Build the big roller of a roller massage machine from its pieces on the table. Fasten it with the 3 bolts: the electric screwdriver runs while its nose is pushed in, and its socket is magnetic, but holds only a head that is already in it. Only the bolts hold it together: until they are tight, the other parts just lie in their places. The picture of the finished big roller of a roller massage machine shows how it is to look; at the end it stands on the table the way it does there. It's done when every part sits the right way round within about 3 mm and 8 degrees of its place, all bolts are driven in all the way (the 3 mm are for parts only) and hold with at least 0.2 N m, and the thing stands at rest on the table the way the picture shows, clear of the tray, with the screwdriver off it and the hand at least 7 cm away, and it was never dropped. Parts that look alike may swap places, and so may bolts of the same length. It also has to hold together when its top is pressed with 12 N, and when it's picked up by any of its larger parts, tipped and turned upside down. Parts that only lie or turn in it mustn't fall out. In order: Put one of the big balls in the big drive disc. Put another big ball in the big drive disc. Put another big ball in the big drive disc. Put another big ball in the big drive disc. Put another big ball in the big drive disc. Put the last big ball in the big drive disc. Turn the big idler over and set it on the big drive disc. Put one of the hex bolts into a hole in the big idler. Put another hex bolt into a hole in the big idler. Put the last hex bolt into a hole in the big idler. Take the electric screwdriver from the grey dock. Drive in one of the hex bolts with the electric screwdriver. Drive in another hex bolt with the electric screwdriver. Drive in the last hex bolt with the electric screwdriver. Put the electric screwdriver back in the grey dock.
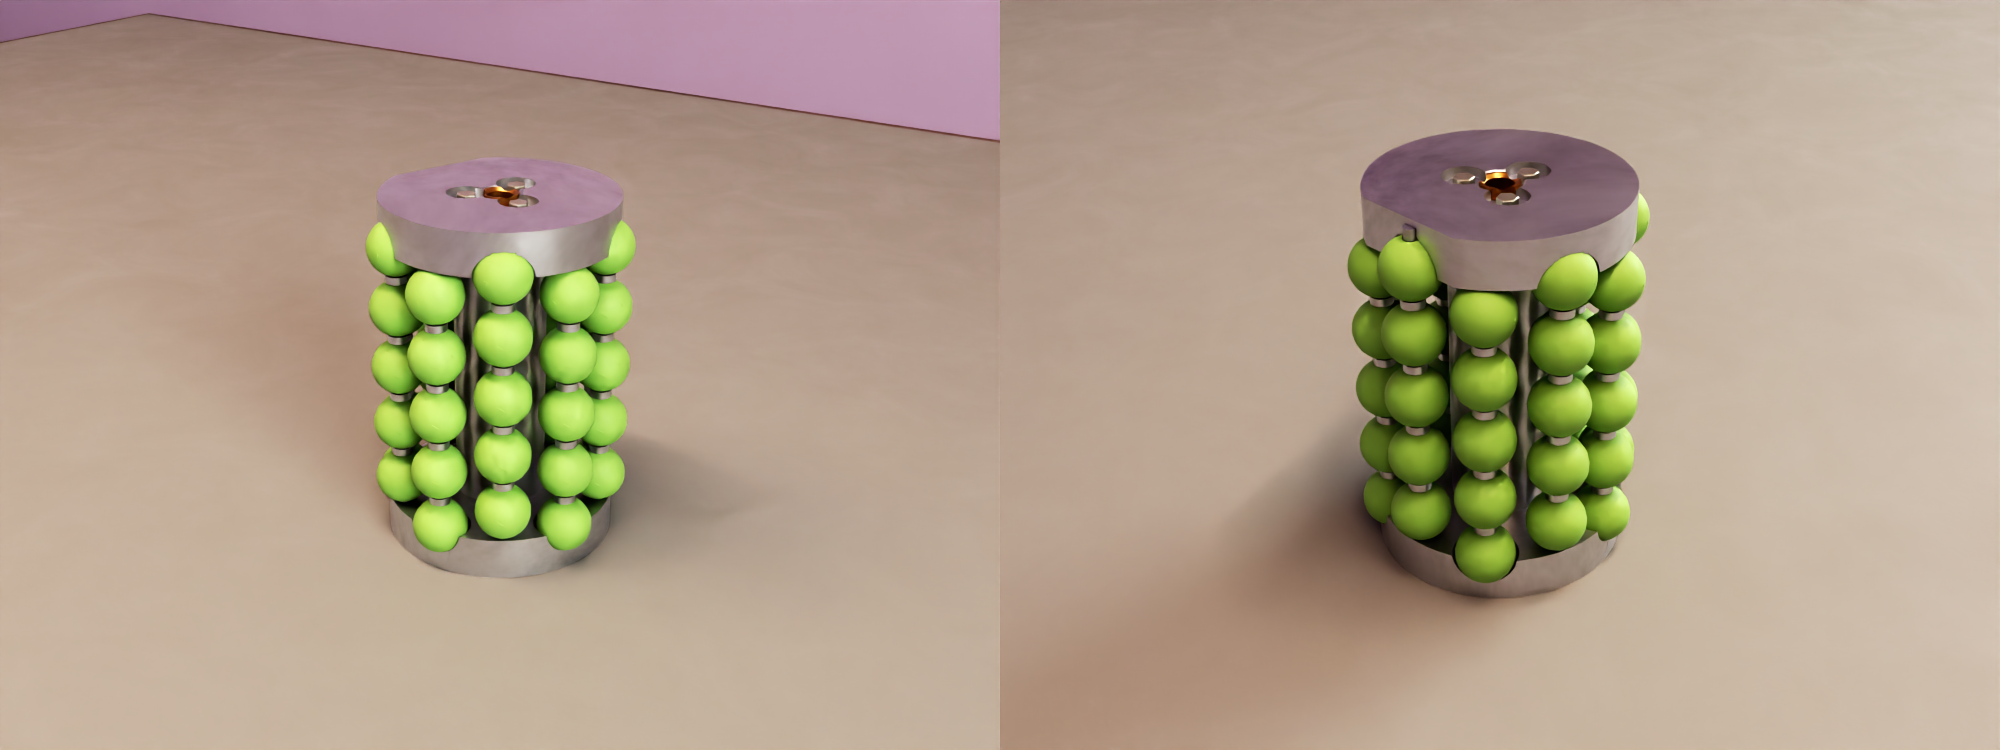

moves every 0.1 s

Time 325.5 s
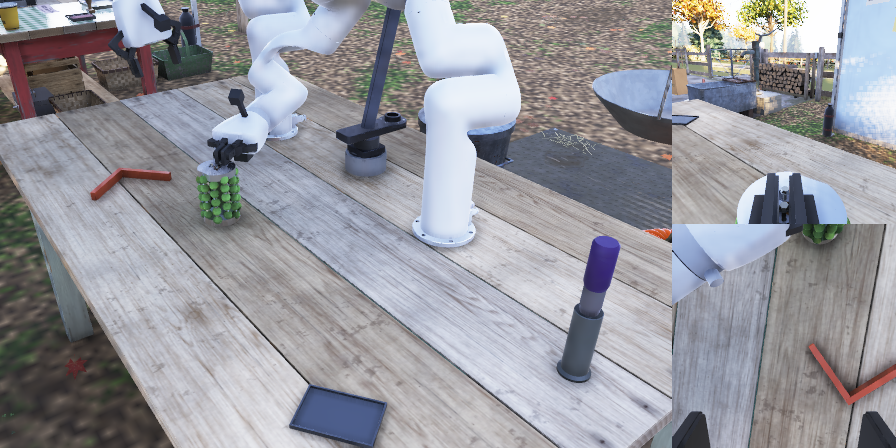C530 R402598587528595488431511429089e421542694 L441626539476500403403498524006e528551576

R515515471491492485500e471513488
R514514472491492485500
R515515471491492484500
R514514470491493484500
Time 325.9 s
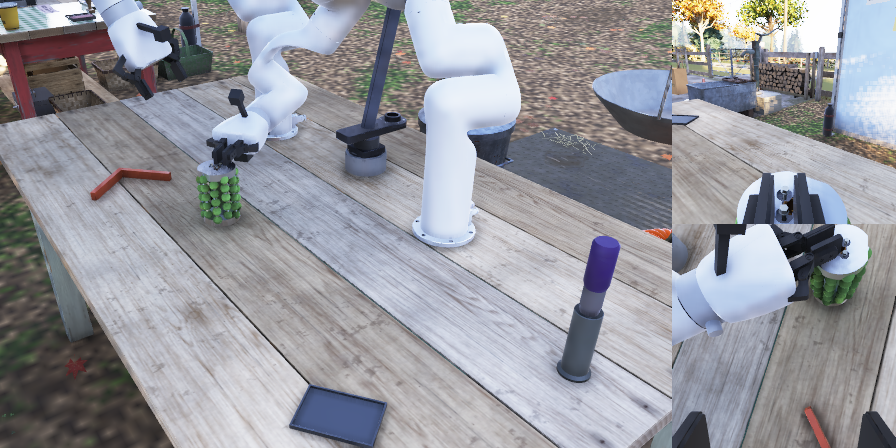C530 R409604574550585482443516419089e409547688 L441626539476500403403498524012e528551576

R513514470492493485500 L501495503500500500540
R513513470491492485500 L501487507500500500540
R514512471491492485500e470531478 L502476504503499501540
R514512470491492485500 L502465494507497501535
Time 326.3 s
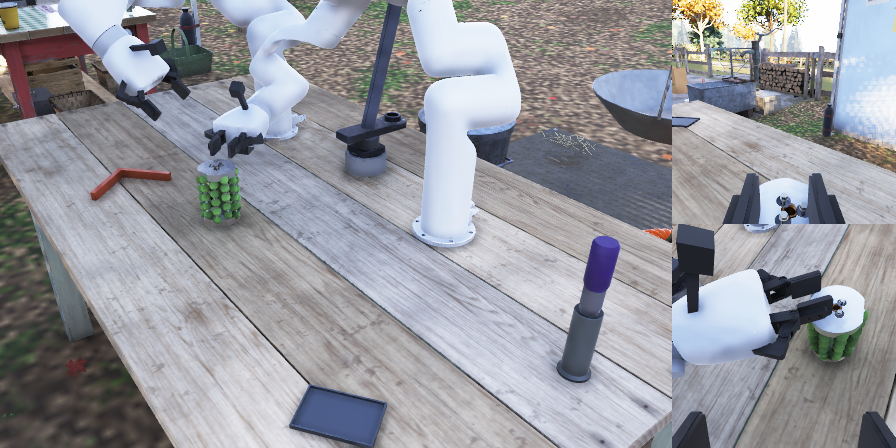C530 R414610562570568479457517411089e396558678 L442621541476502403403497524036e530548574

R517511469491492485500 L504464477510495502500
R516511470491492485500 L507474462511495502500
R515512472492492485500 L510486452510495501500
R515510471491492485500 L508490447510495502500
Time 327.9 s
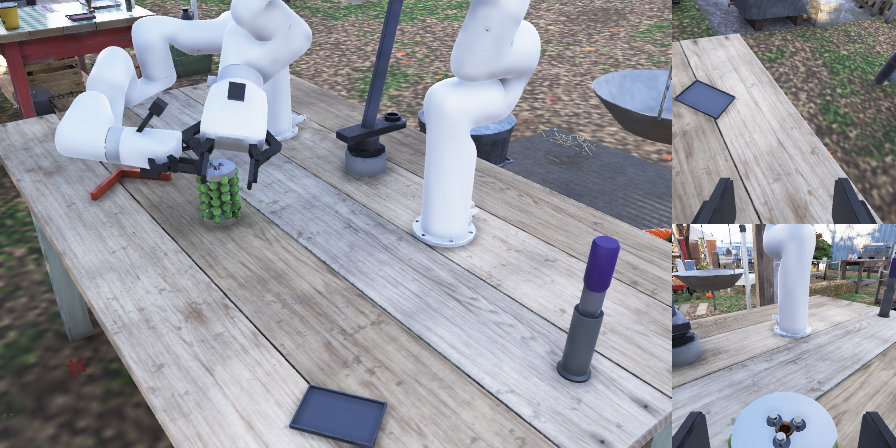C530 R434625535599512494494500400089e383599643 L460601461497557418402482491062e557523493

L531493457511495502500
L534493459511495502500e548525474
L537494463511495503500
L540495467512495502500e547527490
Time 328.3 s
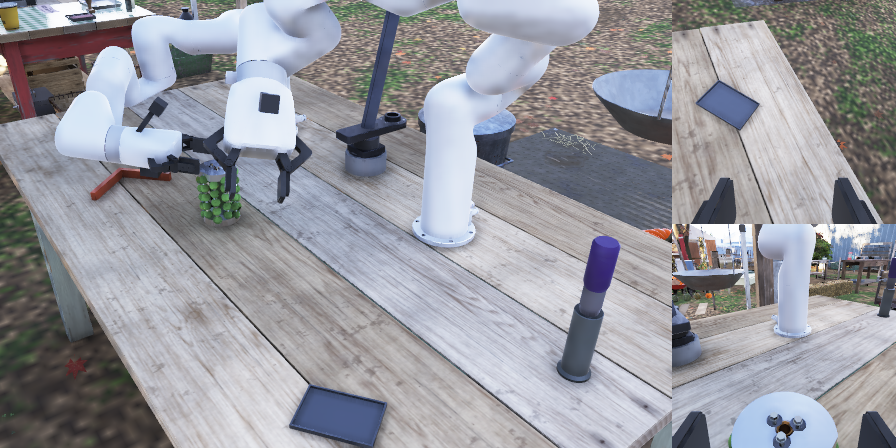C530 R434625535599512494493500400089e383599643 L474599443501570428404481481062e578534482

L543496470512494502500
L545495473511494502500e543528501
L549495477512495502500
L551496480512495502500
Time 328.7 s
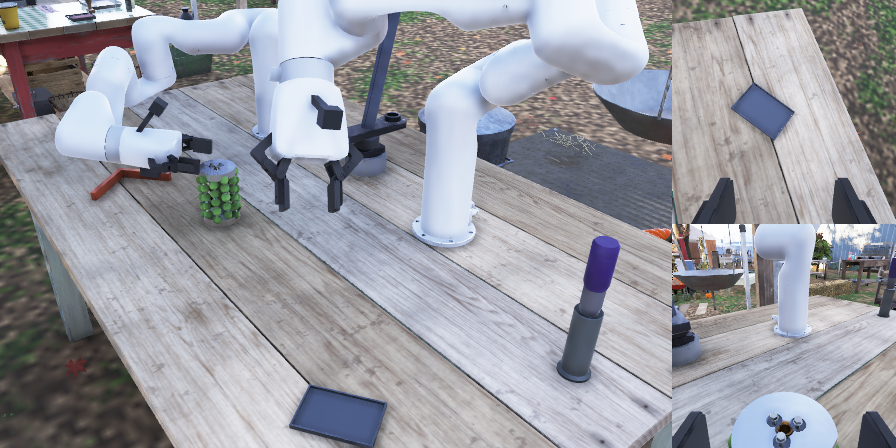C530 R434625535599512494494500400089e383599643 L494597432503582442406482470062e597546482

L550497485511495502500e535527515
L553497488510495502500
L552496492510496501500e529525520
L555495493511495501500
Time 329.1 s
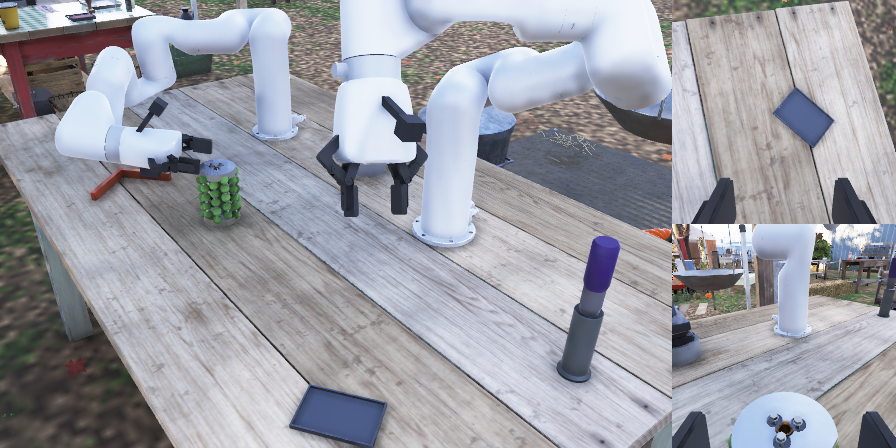C530 R434625535599512494494500400089e383599643 L515595427503589455409484462062e612558490

L555496494511495501500e521522522
L554497496510495501500
L554499496510495501500
L553497495510496502500e511514519
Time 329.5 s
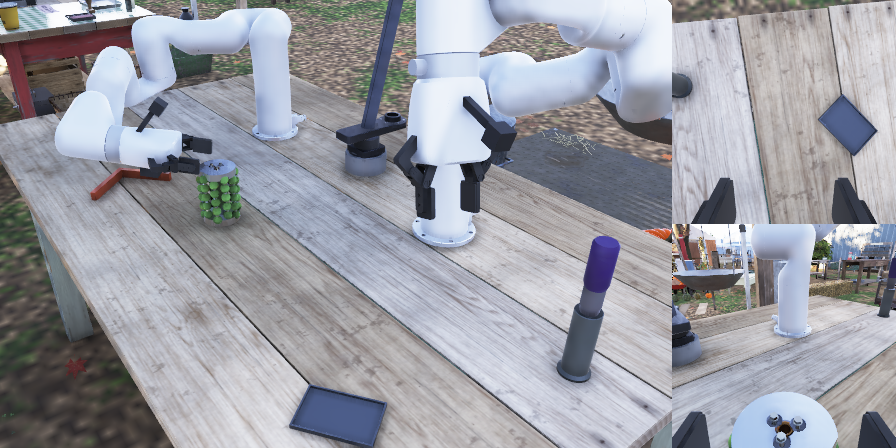C530 R434625535599512494494500400089e383599643 L539594424504595469412488454062e620566500

L551497495510496502500
L552496495510495501500e505507512
L550496495510496501500
L552497495510496501500
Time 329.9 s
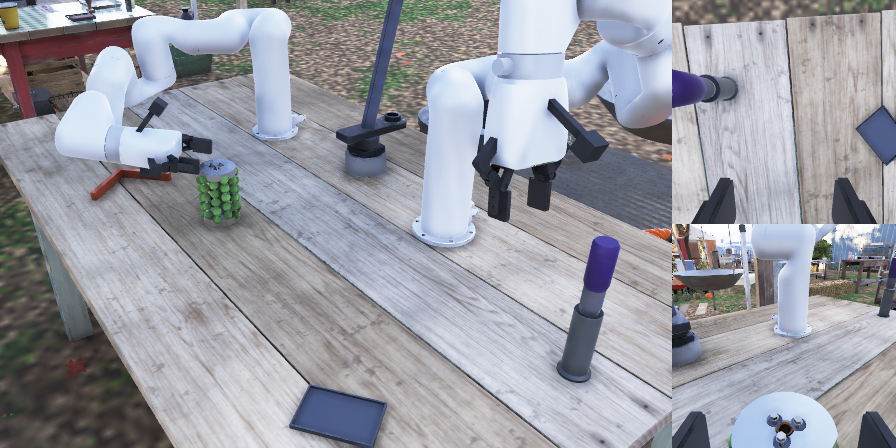C530 R434625535599512494494500400089e383599643 L560592423502599483415493448062e623570506

L553498495510496501500e501500506
L552499496510496501500
L541503498509496501500
L527508499507497501500
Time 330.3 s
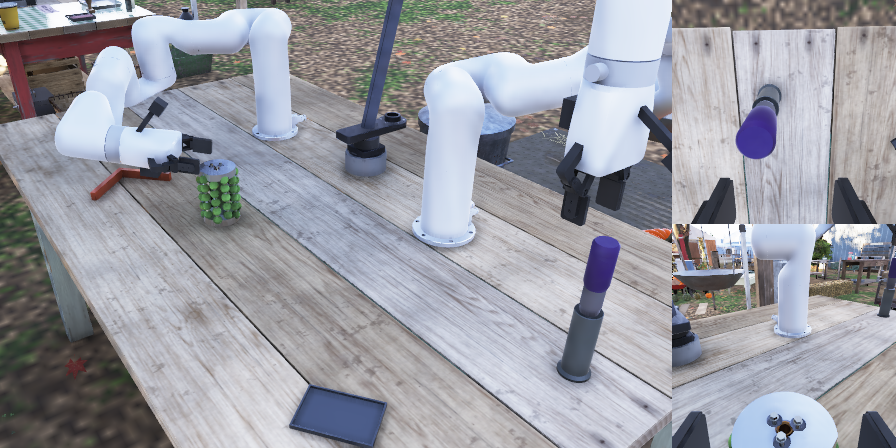C530 R434625535599512494494500400089e383599643 L581592421500600497419498442062e623570509

L510511500504499500500
hold
hold
hold
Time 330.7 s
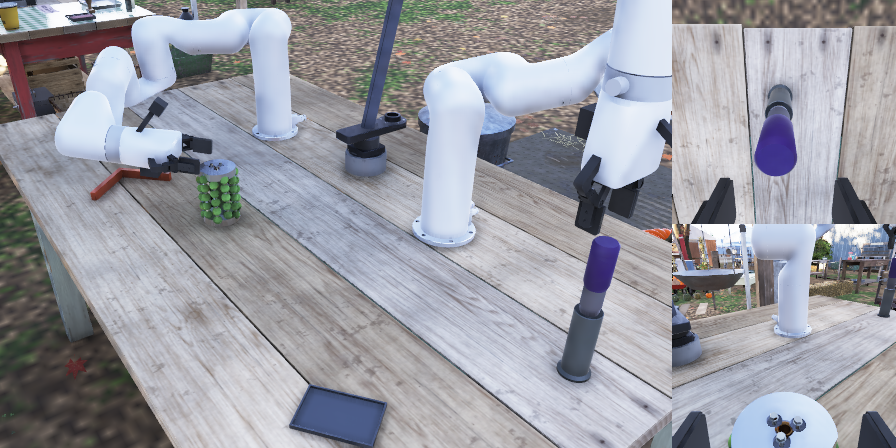C530 R434625535599512494494500400089e383599643 L584595421500600500419500441062e624570509

hold
hold
L500500500
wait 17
R504500500
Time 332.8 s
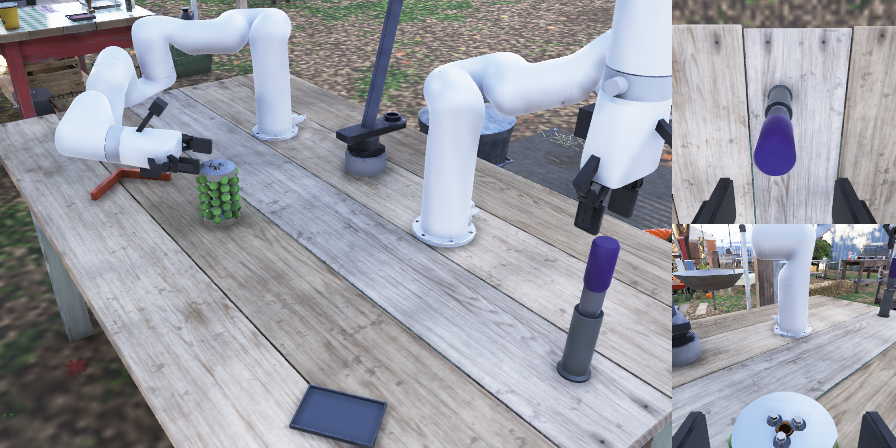C530 R434625535599512494493500400089e383599643 L584595421500600500419500441062e624570509

R509501499 Le501503498
R513503499
R513506499
R510506499 L500500499
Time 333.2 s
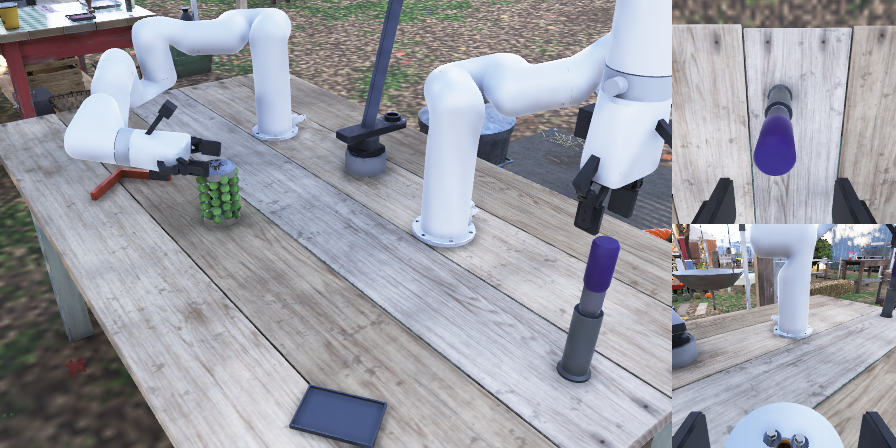C530 R439627534599512494494500400089e383599643 L584595421500600500419500441062e624571509

R505504499
R500502499
R500502500
hold
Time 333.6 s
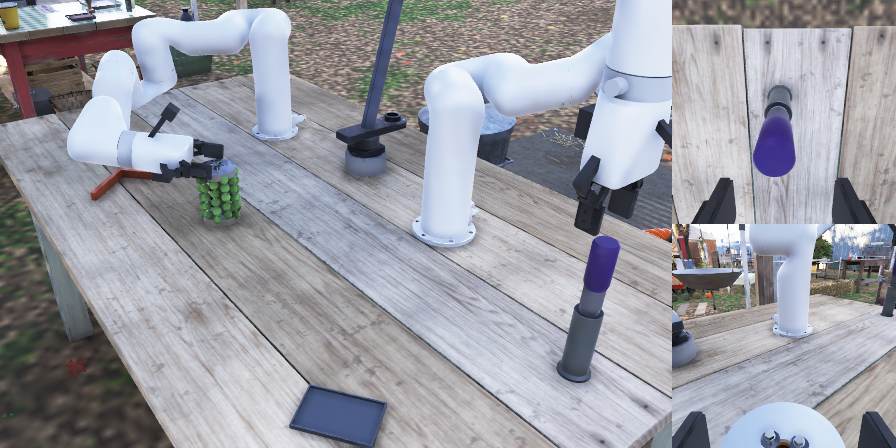C530 R440628534599512494494500400089e383600643 L584595421500600500419500441062e624571509

R500501501
hold
hold
hold
R500500500500500499471
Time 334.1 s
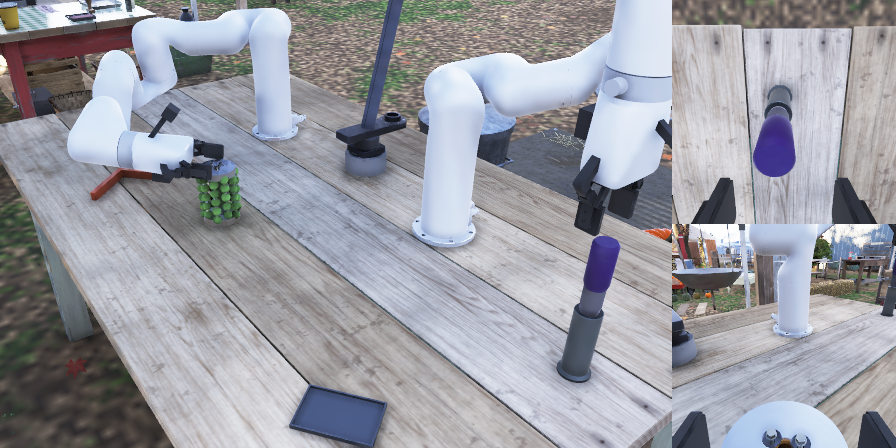C530 R440628534599512494494500400089e383600643 L584595421500600500419500441062e624571509

hold
R500500500500500500500
hold
hold
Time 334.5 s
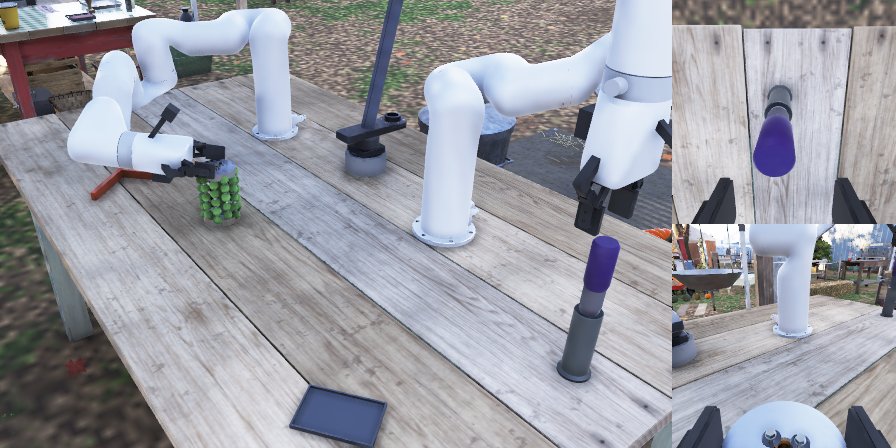C530 R440628534599512494493500400076e383600643 L584595421500600500419500441062e624571509

hold
hold
hold
hold
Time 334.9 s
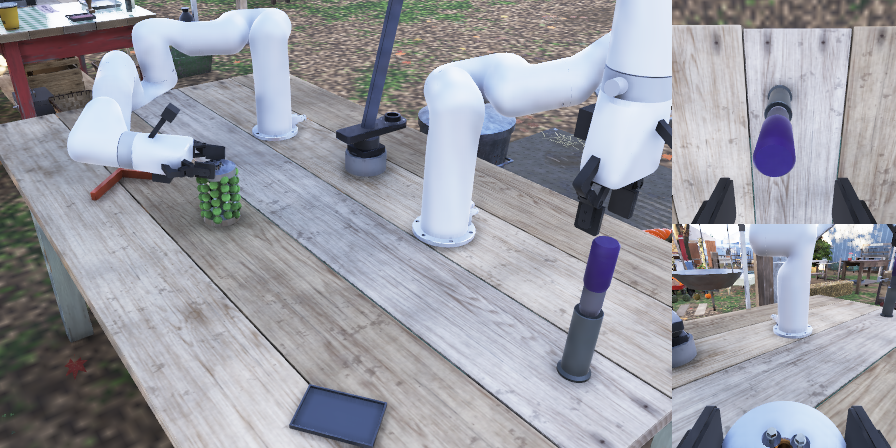C530 R440628534599512494493500400076e383600643 L584595421500600500419500441062e624571509

hold
hold
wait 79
L502505500
L504512500
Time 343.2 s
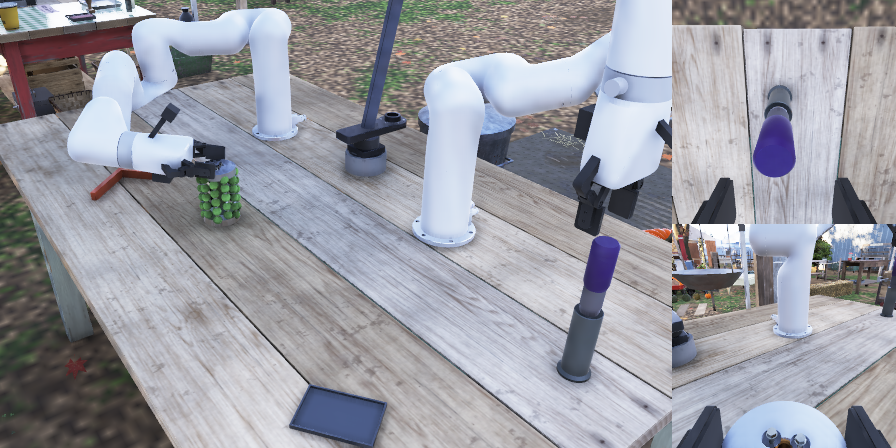C530 R440628534599512493493500400076e383600643 L584595421500600500419500441062e624571509

L506521499
L506525498e505515505
L504527499
L502527500
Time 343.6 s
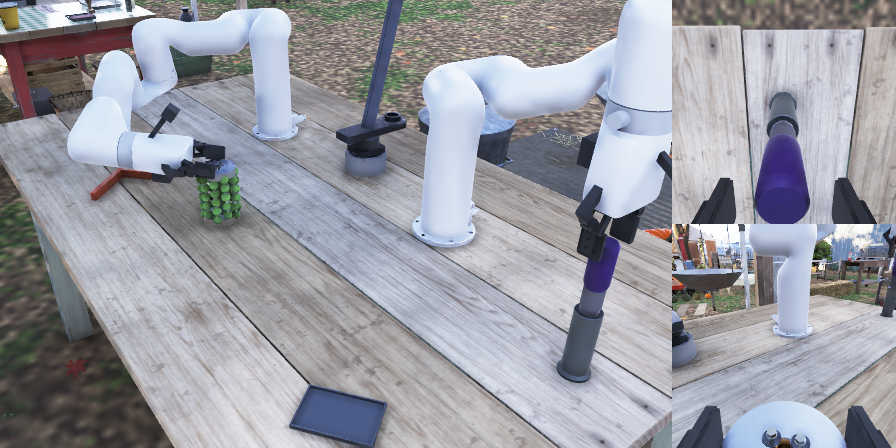C530 R440628534599512493493500400076e383600643 L587605420500600500419500441062e626577511

L500524500
L500520500e503512503
L500512500
hold
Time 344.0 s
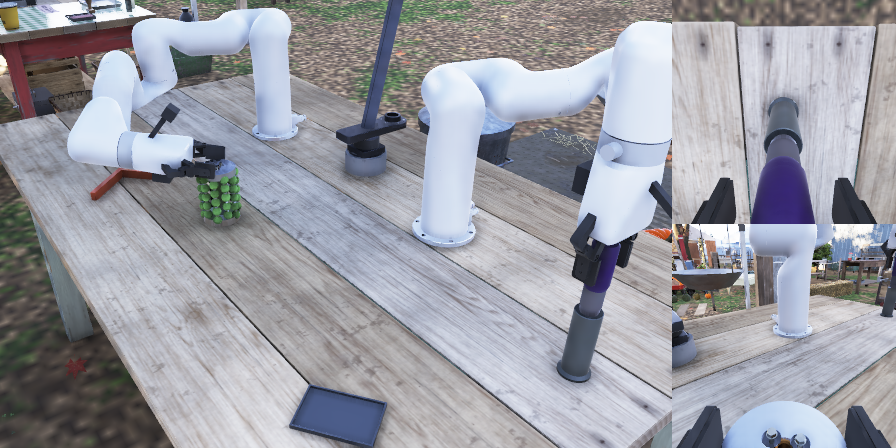C530 R440628534599512493493500400076e383600643 L587614420500600501419500441062e627581512

hold
L500500500500500500460
L500500500500500500460
L500500500500500500460
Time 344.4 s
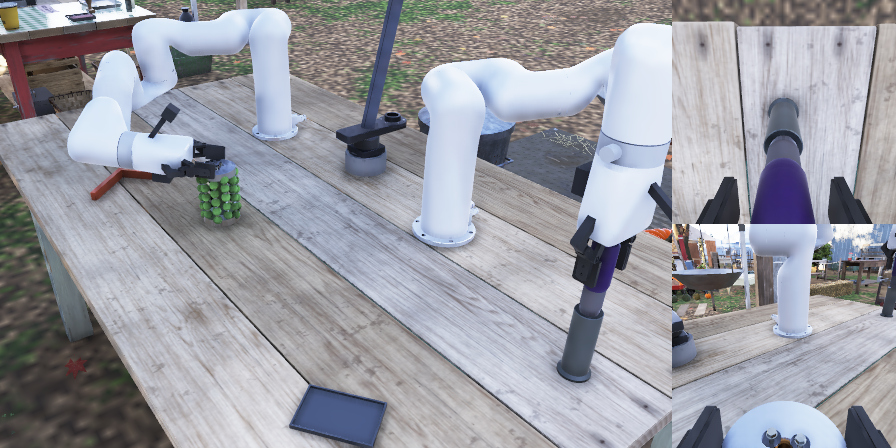C530 R440628534599512493493500400076e383600643 L587614420500600500419500441053e627581513

L500500500500500500465
hold
hold
hold
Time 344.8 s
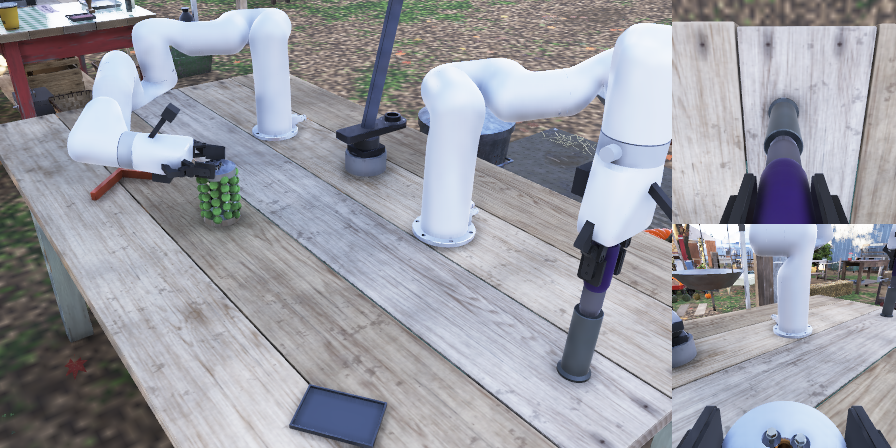C530 R440628534599512493493500400076e383600643 L587614420500600500419500441034e627581513

hold
hold
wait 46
L500499500
L500490500
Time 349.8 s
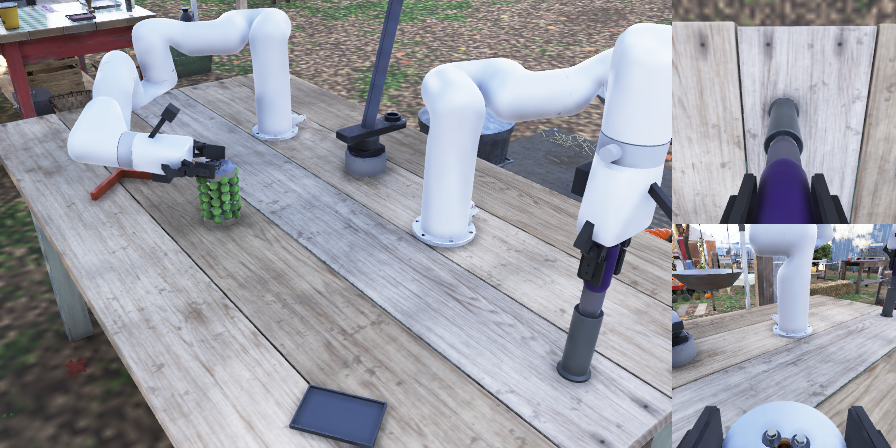C530 R440628534599512493493500400076e383600643 L587614420500600500419500441034e627581512

L500479500
L500465500e496484493
L500456501
L500451500e492476491
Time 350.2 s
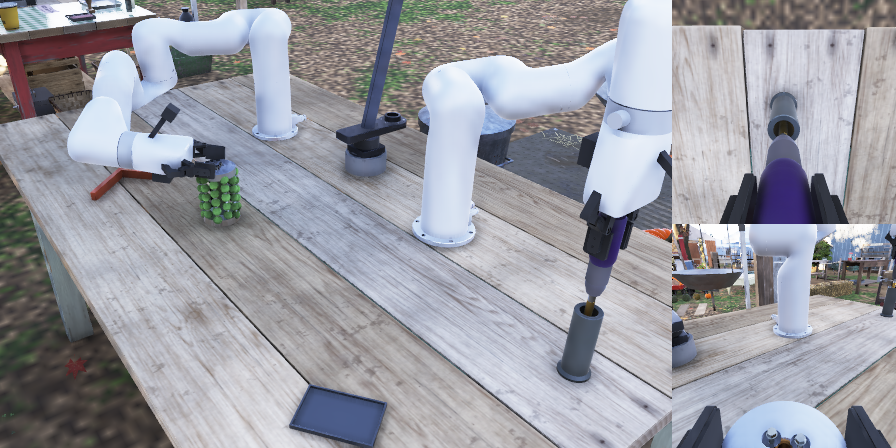C530 R440628534599512494493500400076e383600643 L587601421500600500419500441034e625575511

L501451500
L501452501e490475490
L497449503
L482461514
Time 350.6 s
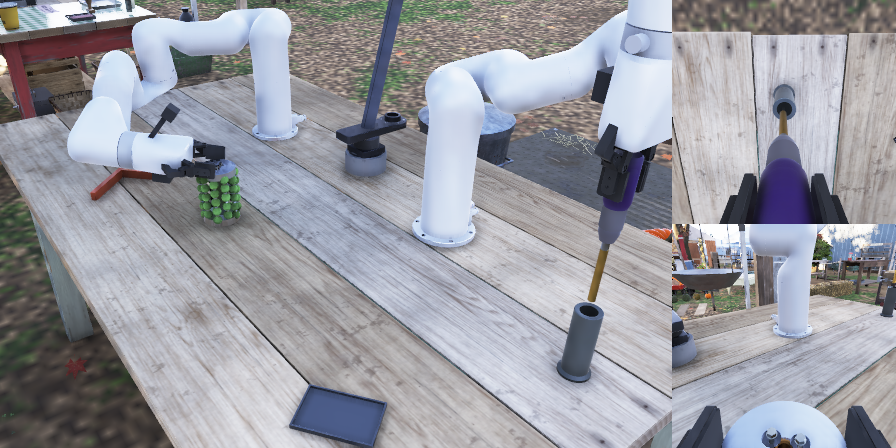C530 R440628534599512494493500400076e383600643 L587581421499600500419500441034e621564507

L466478525e496489504
L459492532
L458497533e501499507
L457500534
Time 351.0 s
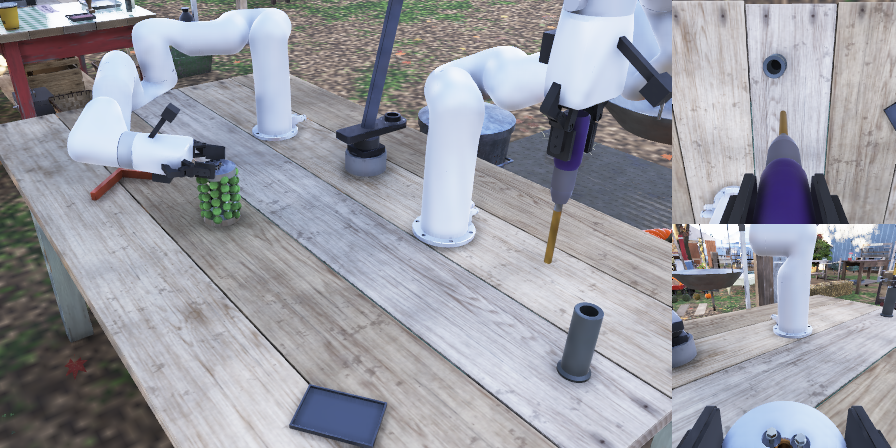C530 R440628534599512494493500400076e383600643 L571575433500600500419500441034e620560510

L456501534e500498504
L456500534
L456500533e497494500
L455500534
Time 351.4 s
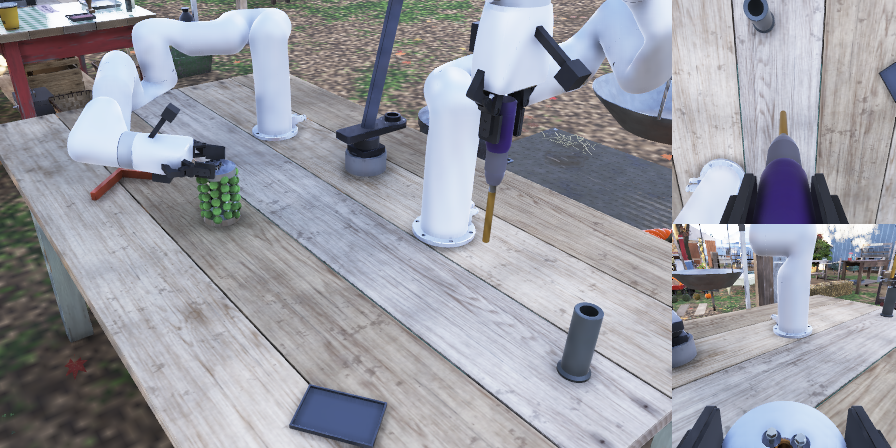C530 R440628534599512494493500400076e383600643 L552575448500600500419500441034e619558511

L456501534e495491498
L457500534
L457500534e492488495
L456499535
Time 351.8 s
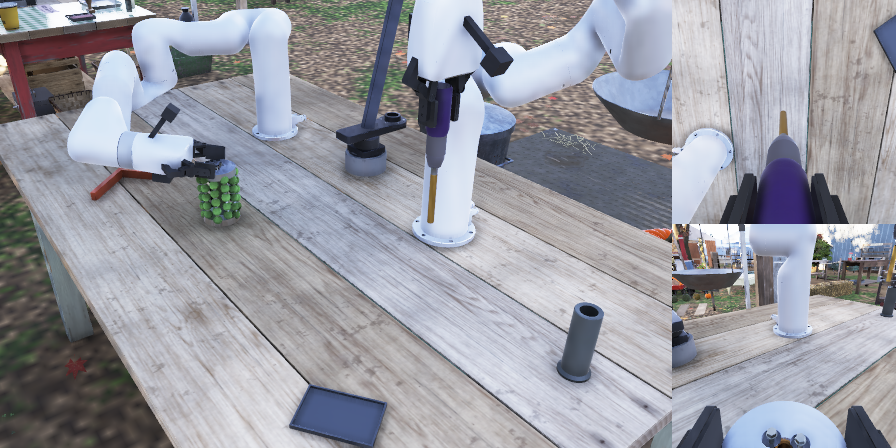C530 R440628534599512494493500400076e383600643 L534575462500600500419500441034e616553510

L457500535e488484493
L457499535
L457500534e483480492
L455499534
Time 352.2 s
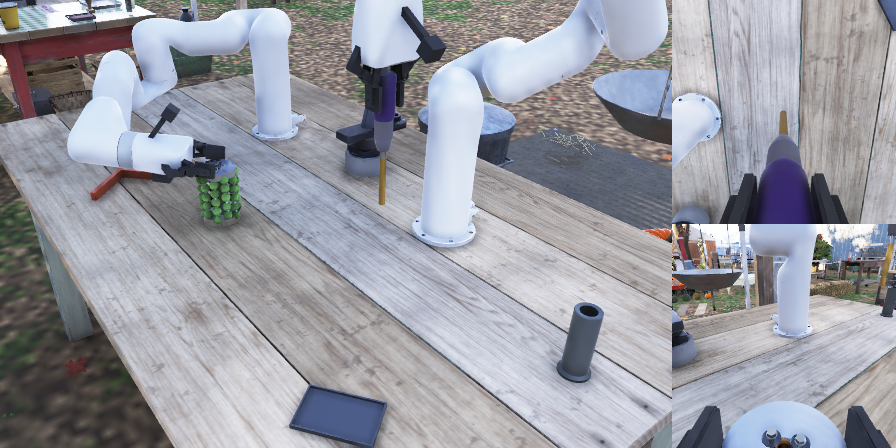C530 R440628534599512494493500400076e383600643 L515575477500600500419500441034e610546508

L456500534e477477493
L457499534
L458499534e473478495
L457499534
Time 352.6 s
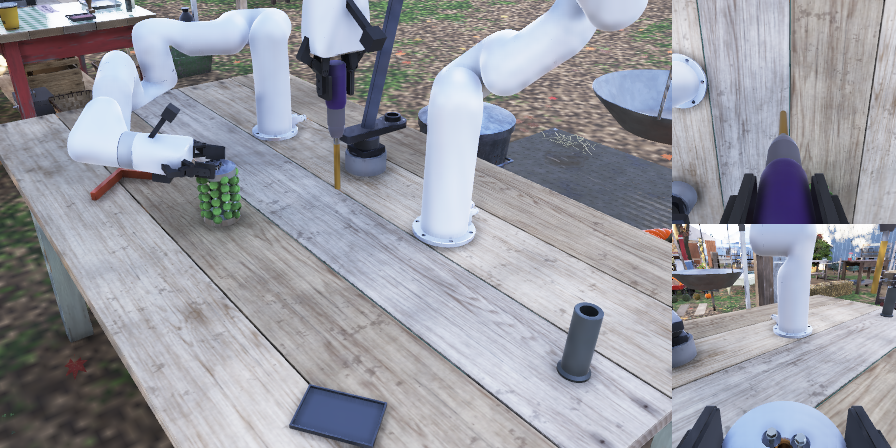C530 R440628534599512494493500400076e383600643 L497575492501600500419501441034e599536506

L456499533e466477499
L456499532
L456498534
L457498535e461482506
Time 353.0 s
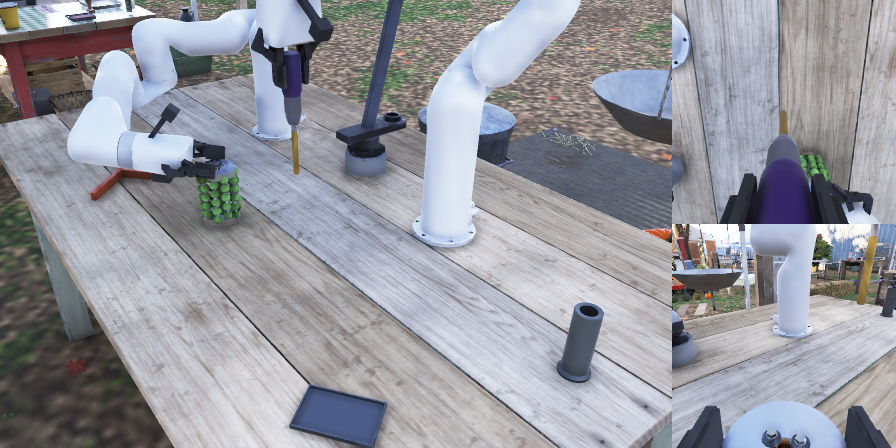C530 R440628534599512494493500400076e383600643 L479575506501600500419501441034e584526507

L456498536
L457499534
L457498534
L458498531
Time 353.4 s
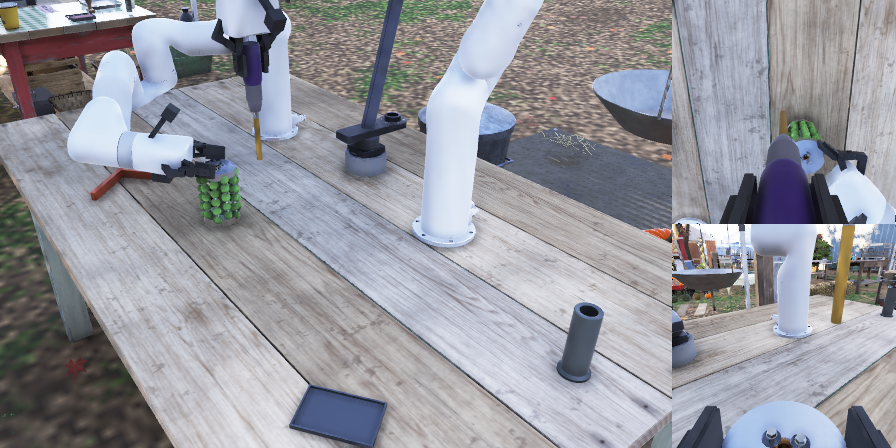C530 R440628534599512494493500400076e383600643 L460575521501600500419501441034e566520512

L456499531
L459503530
L463507529
L476514520
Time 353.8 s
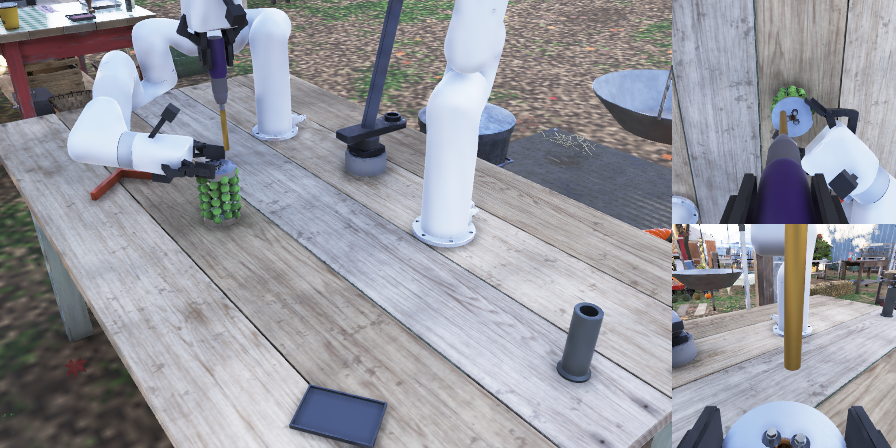C530 R440628534599512494493500400076e383600643 L443577534501600500419501441034e548519519

L491518508
L499512498
L501504498
R500500500
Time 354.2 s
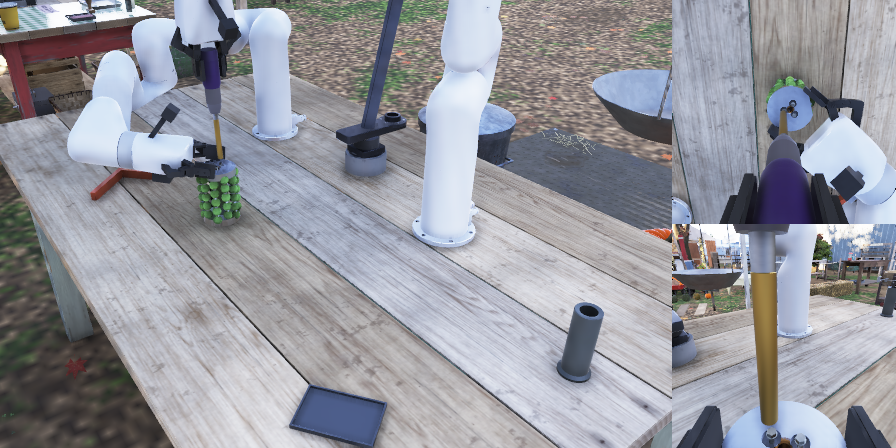C530 R440628534599512494493500400076e383600643 L441582536500600500419500441034e546519520

hold
hold
L500499500
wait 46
L499500500
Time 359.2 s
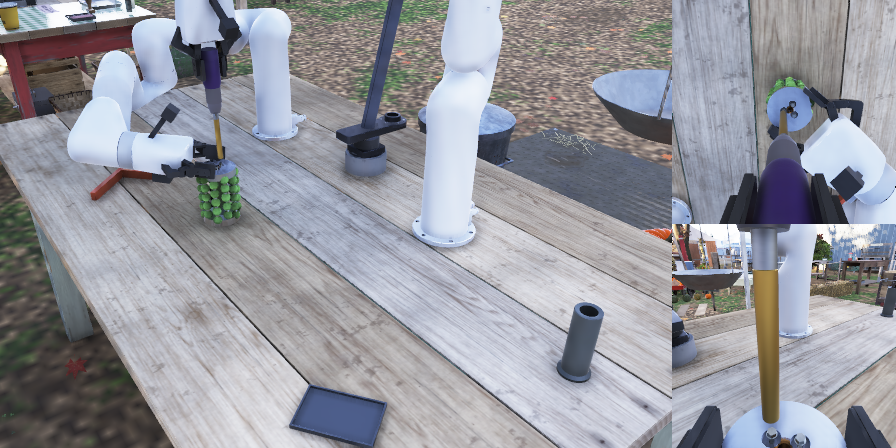C530 R440628534599512494494500400076e383600643 L441582536500600500419500441034e546519520

L498501500
L498502500
L499502500
L501503500
